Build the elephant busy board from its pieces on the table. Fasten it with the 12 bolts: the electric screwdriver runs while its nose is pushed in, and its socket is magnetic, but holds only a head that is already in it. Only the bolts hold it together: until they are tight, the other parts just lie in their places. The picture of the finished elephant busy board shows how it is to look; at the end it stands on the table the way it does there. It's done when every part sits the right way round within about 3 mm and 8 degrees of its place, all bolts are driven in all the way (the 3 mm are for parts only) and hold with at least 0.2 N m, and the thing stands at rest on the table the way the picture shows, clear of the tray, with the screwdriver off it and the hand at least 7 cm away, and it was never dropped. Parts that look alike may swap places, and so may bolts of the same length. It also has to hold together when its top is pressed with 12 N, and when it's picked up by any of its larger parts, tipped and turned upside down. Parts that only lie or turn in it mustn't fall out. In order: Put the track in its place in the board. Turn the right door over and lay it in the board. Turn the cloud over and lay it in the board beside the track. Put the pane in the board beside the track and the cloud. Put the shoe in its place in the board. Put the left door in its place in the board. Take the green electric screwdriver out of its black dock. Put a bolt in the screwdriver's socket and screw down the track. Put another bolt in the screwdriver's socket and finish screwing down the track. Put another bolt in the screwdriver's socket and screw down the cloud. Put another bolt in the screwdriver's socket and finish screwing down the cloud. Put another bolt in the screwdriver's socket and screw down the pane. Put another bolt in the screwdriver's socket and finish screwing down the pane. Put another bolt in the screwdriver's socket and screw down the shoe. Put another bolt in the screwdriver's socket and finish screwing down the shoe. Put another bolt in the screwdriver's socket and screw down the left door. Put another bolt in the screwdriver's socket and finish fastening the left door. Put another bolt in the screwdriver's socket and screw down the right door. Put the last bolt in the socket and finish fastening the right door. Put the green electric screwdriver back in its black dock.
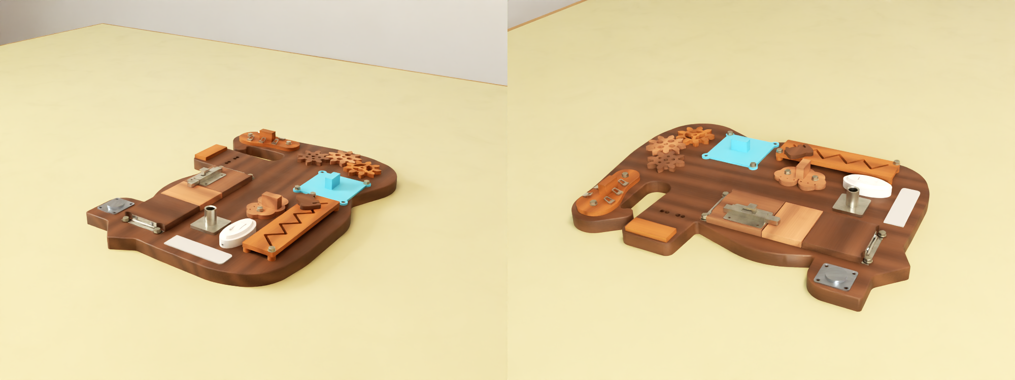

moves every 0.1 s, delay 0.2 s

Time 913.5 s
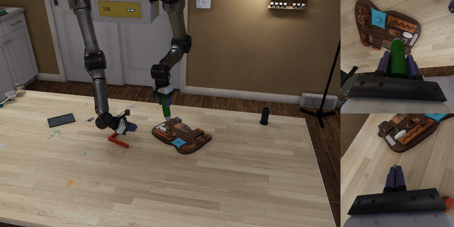C533 R452746598580550535532515406002e400665638 L490709598519598501424514564037e510656673

L478507497501500486500
L482505497501500489500
L490499498500500494500
L497493499
L500490500
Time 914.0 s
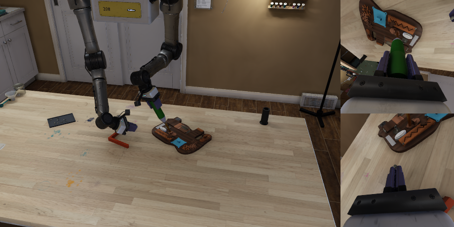C533 R452746598580550535532515406002e400665638 L480712597543590504430530564037e500660666

L499487500500500501500
L494481500500500503500
L488474501499500507500e487496509
L479470502499500512500
L470470503498500517500
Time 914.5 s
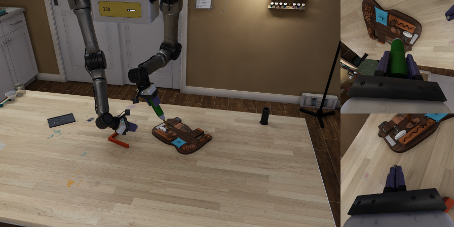C533 R452746598580550535532515406002e400665638 L478705597540592504429528564037e497659668

L463472503497500521500e488494509
R500500500 L462477503497500521500e493496505
L466483502498500517500e497499500
L474489500499500511500
L483495498499500506500e499503495
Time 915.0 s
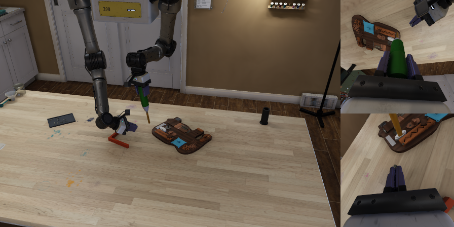C533 R452746599580550535532515406002e400665638 L461691598508600499423506564037e492657672

L490499498
hold
hold
hold
hold
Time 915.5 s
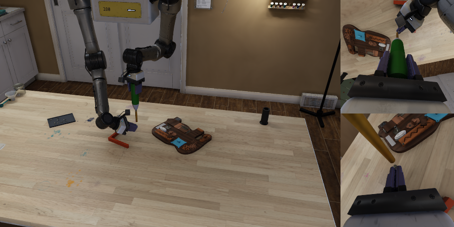C533 R452746599580550535532515406002e400665638 L454689598500600498423501564037e491658670

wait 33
L500501502
L500504506
L500506506
L501506503
L500506500
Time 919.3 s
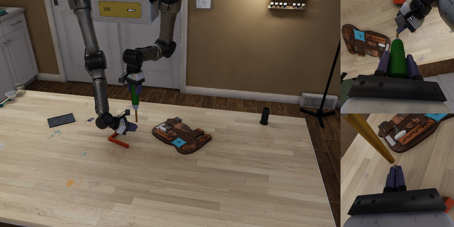C533 R452746599580550535532515406002e400665638 L455691599500600498423501564037e492657672

L499506500
L499505500
L500504499
L500502498500500501500
R500499500 L500501499
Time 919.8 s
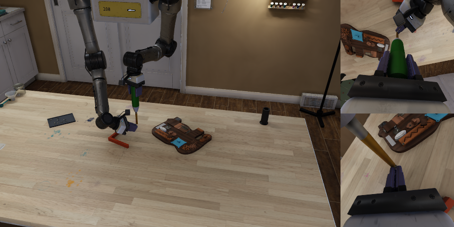C533 R452746599580550535532515406002e400665638 L454695600500600498423501564037e493657672

L500501499
L500500499
L499500498
L499500498500501500500
R500499499500500499500 L499500498500513500500
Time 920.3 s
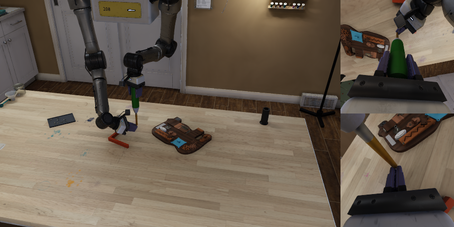C533 R452746599579550535532515406002e400665638 L455695599499600499423500564037e493657671

L500500498500529500500
L500500498499540501500
L500501498499543501500
L500500498500543501500
R500499500 L499500498500543501500
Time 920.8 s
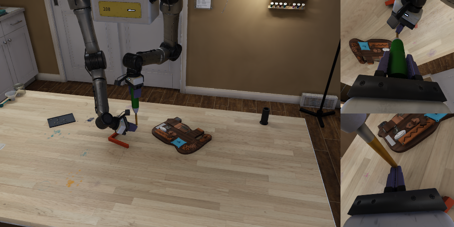C533 R452746598580549535531515406000e400665638 L454695598499600499457501590036e505662661

L500499498500542501500
L500499499499542501500
L499499499499543501500
L499499499500542501500
L499499499500530501500
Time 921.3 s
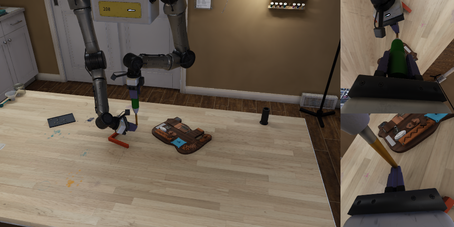C533 R452746599580549534531515406000e400665638 L454695598499600500533500594037e521664642

hold
hold
L499499500500500500500
L500499499e498500503
hold
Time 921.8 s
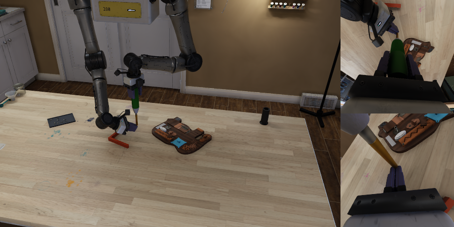C533 R452746599580549535532515406001e400665638 L454695598499600501564500577037e525664636

hold
hold
hold
hold
hold
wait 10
